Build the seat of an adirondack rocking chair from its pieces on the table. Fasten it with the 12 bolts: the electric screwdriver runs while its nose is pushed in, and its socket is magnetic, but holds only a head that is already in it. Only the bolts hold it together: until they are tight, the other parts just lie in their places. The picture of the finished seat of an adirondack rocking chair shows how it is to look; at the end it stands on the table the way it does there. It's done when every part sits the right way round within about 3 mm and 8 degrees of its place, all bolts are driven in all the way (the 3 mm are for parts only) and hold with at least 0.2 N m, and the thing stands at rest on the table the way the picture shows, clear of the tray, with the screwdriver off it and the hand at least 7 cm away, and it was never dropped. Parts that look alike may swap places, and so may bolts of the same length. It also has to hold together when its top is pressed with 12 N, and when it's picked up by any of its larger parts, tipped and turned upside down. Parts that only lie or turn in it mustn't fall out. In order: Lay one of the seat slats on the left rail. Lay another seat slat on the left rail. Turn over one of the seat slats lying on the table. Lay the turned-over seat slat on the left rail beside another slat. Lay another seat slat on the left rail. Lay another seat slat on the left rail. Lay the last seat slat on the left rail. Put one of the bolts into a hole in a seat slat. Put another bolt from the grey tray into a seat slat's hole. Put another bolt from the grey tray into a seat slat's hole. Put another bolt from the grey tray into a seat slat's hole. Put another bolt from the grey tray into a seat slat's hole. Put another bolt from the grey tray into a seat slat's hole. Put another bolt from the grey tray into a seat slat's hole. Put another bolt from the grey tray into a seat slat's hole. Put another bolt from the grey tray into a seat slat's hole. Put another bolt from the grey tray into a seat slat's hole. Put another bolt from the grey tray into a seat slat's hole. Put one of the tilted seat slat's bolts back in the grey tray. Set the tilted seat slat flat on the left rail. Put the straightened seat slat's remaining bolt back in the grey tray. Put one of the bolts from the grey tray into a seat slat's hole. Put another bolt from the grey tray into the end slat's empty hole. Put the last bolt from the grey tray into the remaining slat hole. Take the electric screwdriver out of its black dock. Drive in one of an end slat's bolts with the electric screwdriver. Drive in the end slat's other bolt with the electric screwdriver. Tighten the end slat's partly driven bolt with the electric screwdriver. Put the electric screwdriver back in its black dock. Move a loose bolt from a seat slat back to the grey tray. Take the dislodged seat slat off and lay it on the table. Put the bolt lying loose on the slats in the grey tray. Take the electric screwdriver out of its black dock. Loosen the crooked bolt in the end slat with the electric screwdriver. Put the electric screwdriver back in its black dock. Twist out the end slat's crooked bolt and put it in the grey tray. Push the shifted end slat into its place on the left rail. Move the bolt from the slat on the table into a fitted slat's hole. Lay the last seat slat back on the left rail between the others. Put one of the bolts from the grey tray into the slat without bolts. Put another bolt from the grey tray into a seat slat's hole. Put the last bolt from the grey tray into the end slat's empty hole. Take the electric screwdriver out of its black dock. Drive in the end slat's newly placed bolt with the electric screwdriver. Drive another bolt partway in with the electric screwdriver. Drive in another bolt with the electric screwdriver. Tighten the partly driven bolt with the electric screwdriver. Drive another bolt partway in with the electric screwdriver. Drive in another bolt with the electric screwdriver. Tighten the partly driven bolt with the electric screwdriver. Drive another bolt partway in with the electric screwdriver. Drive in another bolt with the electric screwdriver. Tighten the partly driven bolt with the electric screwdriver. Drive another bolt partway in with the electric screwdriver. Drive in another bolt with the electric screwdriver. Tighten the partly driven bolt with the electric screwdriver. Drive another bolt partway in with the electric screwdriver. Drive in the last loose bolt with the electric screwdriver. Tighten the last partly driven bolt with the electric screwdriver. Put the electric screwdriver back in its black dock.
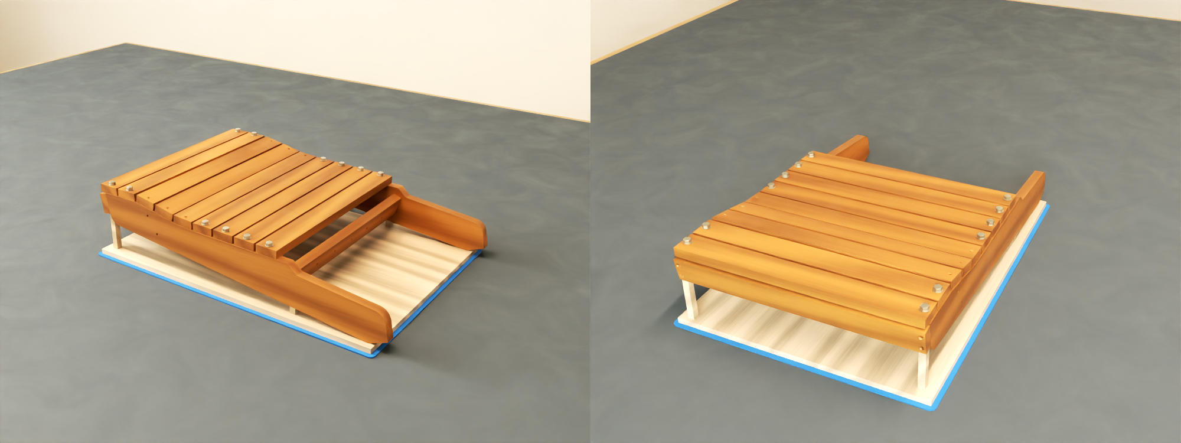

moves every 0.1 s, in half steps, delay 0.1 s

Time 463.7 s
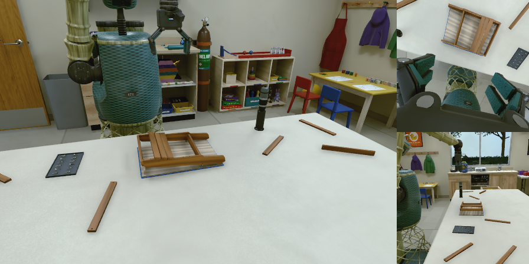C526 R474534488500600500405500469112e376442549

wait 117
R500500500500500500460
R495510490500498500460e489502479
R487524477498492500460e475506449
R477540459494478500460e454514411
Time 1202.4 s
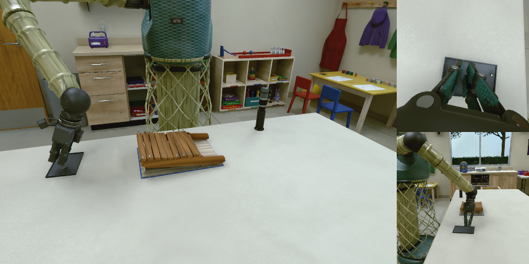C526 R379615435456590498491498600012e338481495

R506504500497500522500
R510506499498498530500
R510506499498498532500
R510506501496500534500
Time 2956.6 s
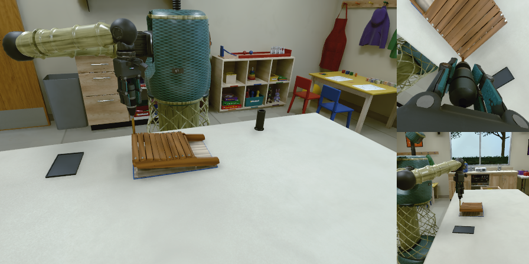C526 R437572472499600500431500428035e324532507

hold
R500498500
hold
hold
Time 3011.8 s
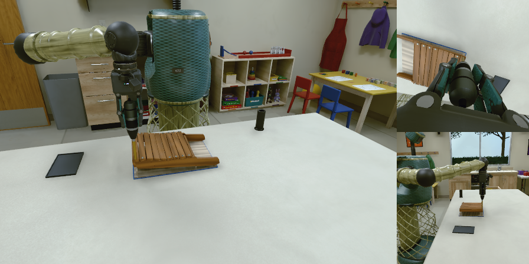C526 R449573426500600500403500474035e347532489

hold
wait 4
R502496500
R502484500e502500498
R502484500
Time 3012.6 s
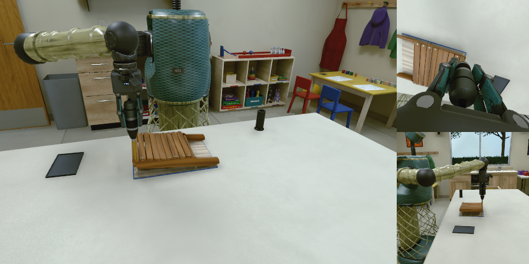C526 R449573426500600500403500474035e348531488

hold
R500496502
hold
hold
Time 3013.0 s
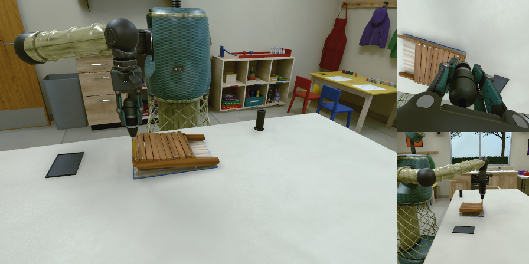C526 R449571426500600500403500474035e348531488

hold
R502496502
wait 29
R506494502
R516486505
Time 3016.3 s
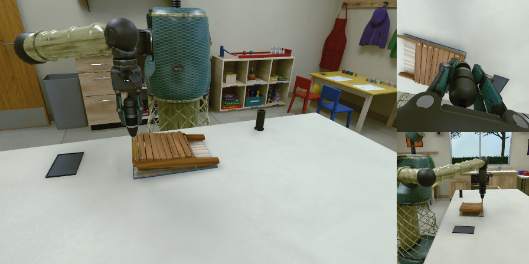C526 R449571426500600500403500474035e348531488

R533484510
R555488517
R571496520
R577498521e550500473
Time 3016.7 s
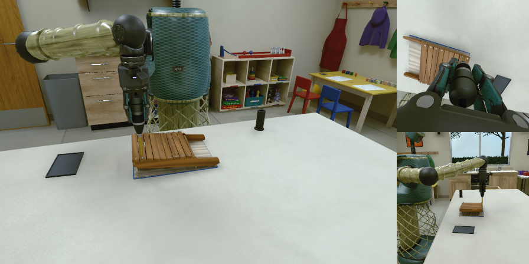C526 R456569428500600500403500474035e352530486

R576500523
R571504522
R557514514
R533518508
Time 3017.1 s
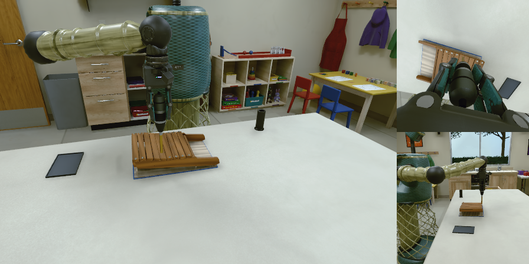C526 R472570433500600500403500474035e363530480

R514520505
R502512502
R500504500
R500502500
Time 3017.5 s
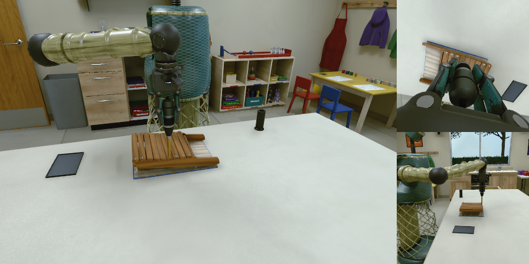C526 R477574433500600500403500474035e366531479

hold
R502498500e502508500
R502498500
R504498502
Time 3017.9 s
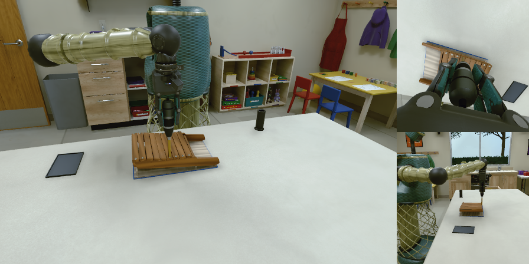C526 R477575433500600500403500474035e366532479

hold
R502498506
R500498504
R498498502
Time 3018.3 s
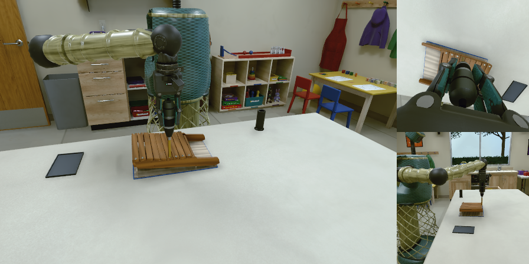C526 R477575433499600500403499474035e367532479

R496496500
hold
R498496498
R500496498
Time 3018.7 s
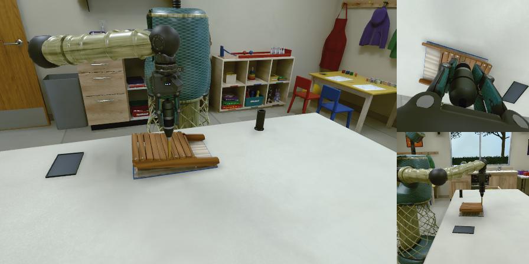C526 R477575434500600500403500474035e366533479

R502496498
R504498502
hold
R500498502498500500500
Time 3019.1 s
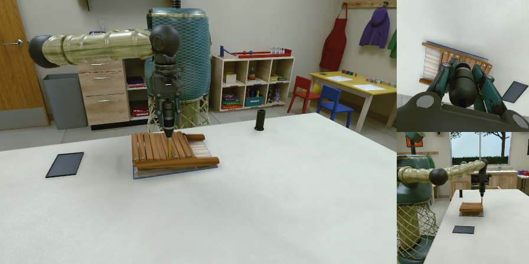C526 R477575433500600501403500474035e366532479

R500498502
R500500500
hold
R500502500
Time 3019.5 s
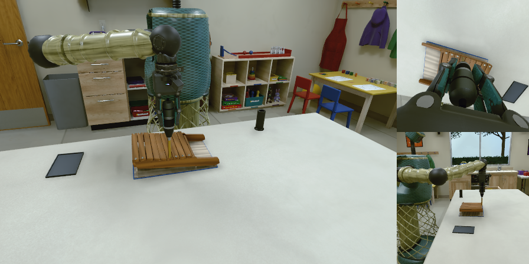C526 R477575434500600500403500474035e366532479

R500504500
hold
hold
hold
hold
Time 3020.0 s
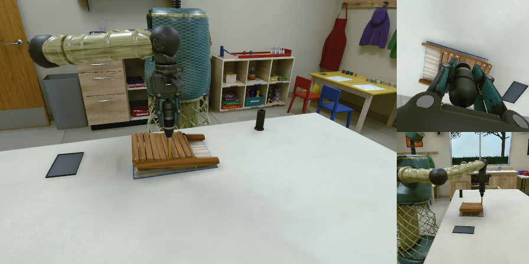C526 R477575433500600500403500474035e366532479

hold
R500504500
R500508500
hold
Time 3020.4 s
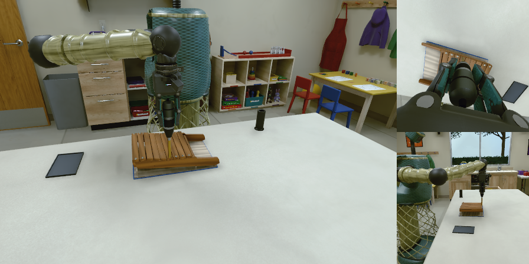C526 R477575434500600500403500474035e366532479

R500508500
R500508500
hold
hold
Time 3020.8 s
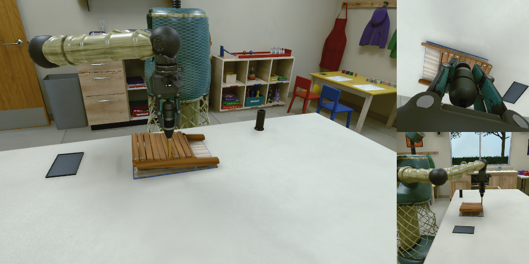C526 R477576434500600500403500474035e366533479

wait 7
R500498500
R502484500
R502482500
hold
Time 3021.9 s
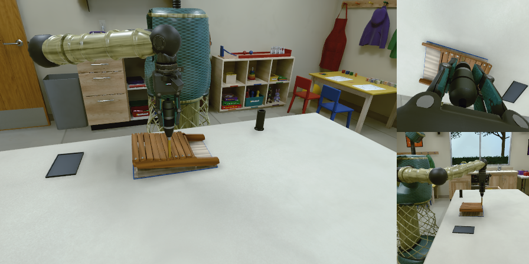C526 R477574433500600500403500474035e366532479

hold
R500498500
hold
hold
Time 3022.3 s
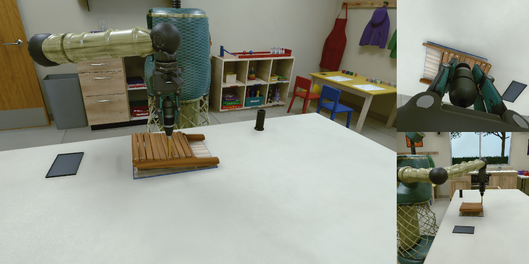C526 R477574433500600500403500474035e366531479

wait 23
R502496502
R512494505
R527490508
R537492510
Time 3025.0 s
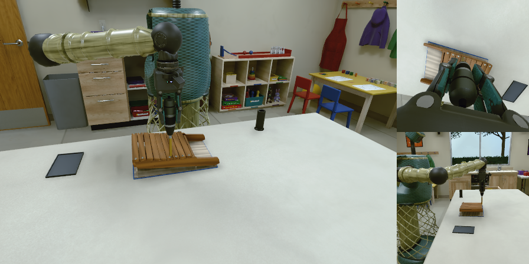C526 R478573434500600500403500474035e367531478

R539496512e531504488
R535500510
R531504510
R520506507
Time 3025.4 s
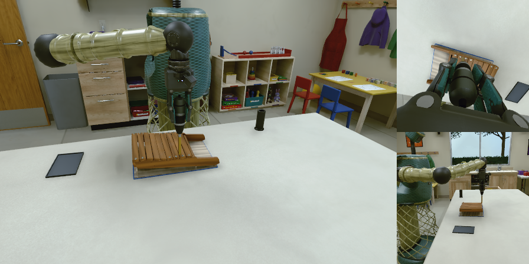C526 R485573436500600500403500474035e373531476

R508504503
R500502500
R500502500
hold
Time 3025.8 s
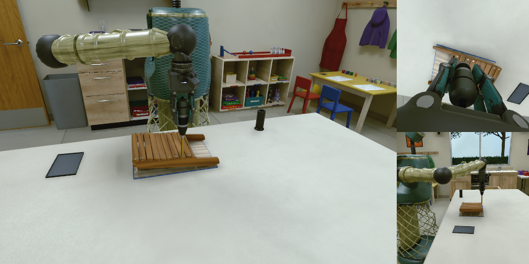C526 R488574436500600500403500474035e375532475

R502498500
R502500500
R502500502
R502500504
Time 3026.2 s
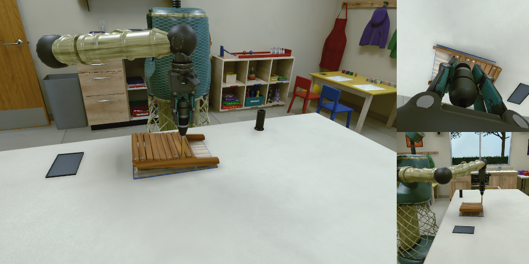C526 R488575436500600500403500474035e375532475

R500500506
R496500504
hold
R498500498
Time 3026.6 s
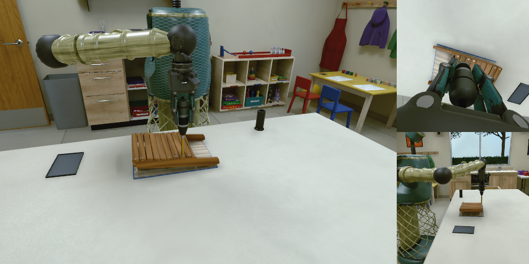C526 R488575437500600499403500474035e375532476

R498500496
R500502496
hold
R504502500
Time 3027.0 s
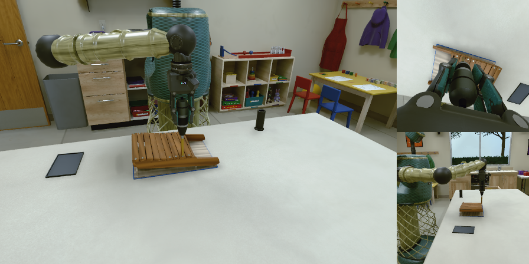C526 R488575436500600500403500474035e375532476

hold
R502502502
hold
R500504502
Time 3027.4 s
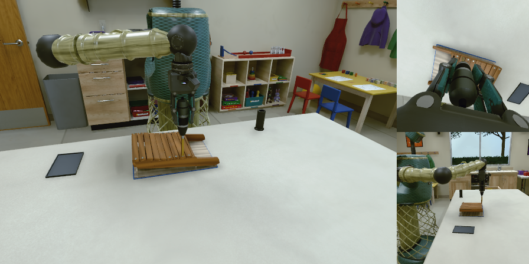C526 R488575436500600500403500474035e375532475

R500504500
R500506500
R500506500
R500506500
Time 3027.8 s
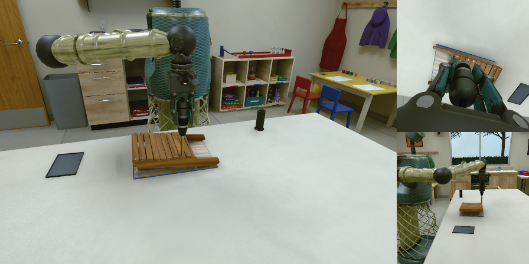C526 R488575437500600500403500474035e375532476

hold
hold
hold
hold
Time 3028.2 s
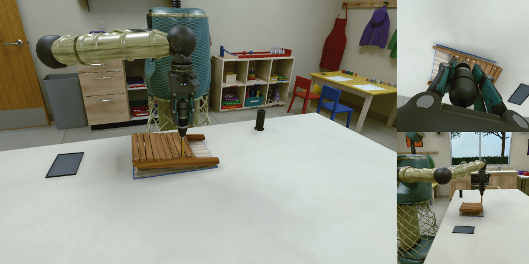C526 R488576436500600500403500474035e375532476

hold
R502506500
R502508500
hold
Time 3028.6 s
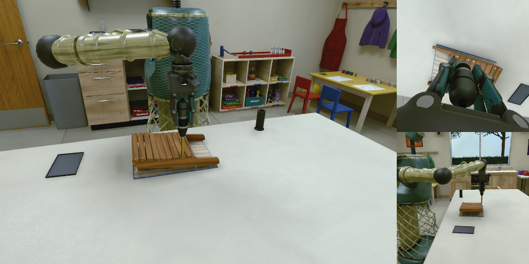C526 R488576437500600500403500474035e375532476

R500506500
hold
R500508500
hold
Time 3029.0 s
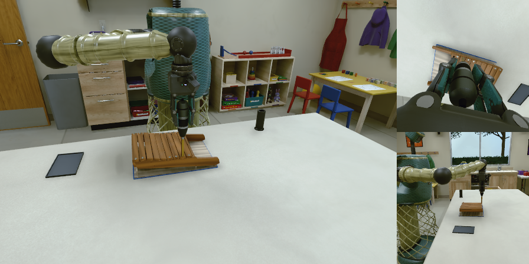C526 R488576437500600500403500474035e375532476

hold
hold
hold
hold
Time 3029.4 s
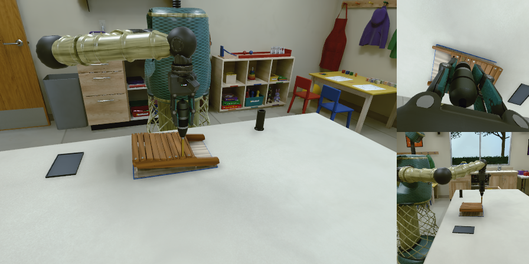C526 R488576437500600500403500474035e375532476

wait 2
R500504500
R500492500
R500482500
R502484500
hold
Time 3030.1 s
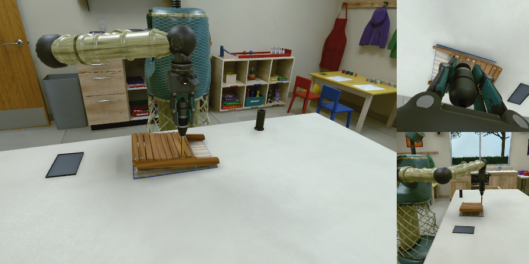C526 R488575436500600500403500474035e375531476

hold
R500498502
hold
hold
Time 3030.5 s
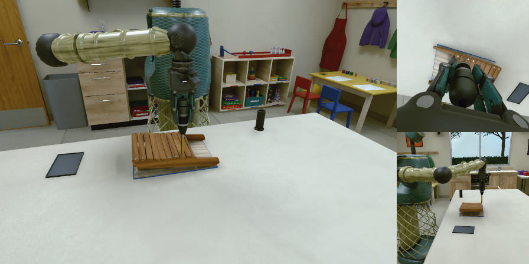C526 R488574436500600500403500474035e375531476

hold
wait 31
R500494502
R495484512
R488474527
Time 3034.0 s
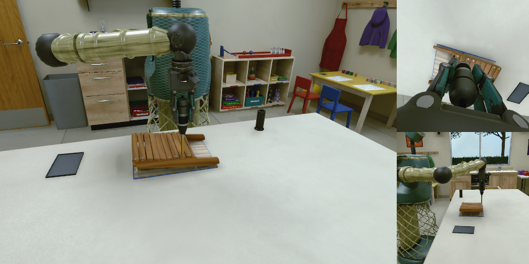C526 R488573437500600500403500474035e375531476

R477478550e467500512
R466490572
R459498583
R457494585
